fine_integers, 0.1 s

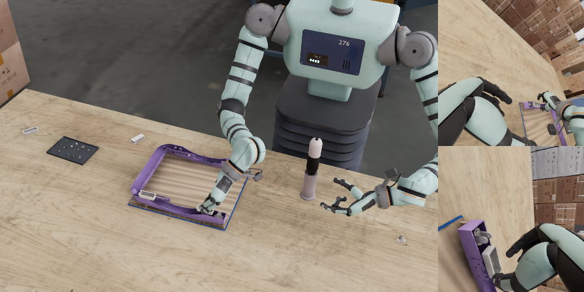R 588 -212 70, 3 -59 -81, 100 5 0, 18, tips 13 18 104, 13 60 105, 5 36 62. L 511 117 171, -25 -97 -1, -84 21 50, 42, tips 13 -2 105, 13 -76 105, 5 -37 63. Base. Camera 1505 195 1132, -71 -28 -64, -38 93 1
58795,-21216,6990,18018,19026,-5882,1750,1291,1831,10443,1287,6049,10545,549,3634,6226,51085,11702,17093,12807,-9777,6239,4193,1261,-208,10473,1263,-7646,10509,540,-3675,6266,0,0,0

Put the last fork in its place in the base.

58780,-20990,7362,18017,19027,-5877,1746,1311,1837,10446,1270,5960,10568,547,3588,6201,51085,11696,17096,12815,-9779,6239,4201,1292,-132,10472,1221,-7577,10508,542,-3677,6234,-2,15,0
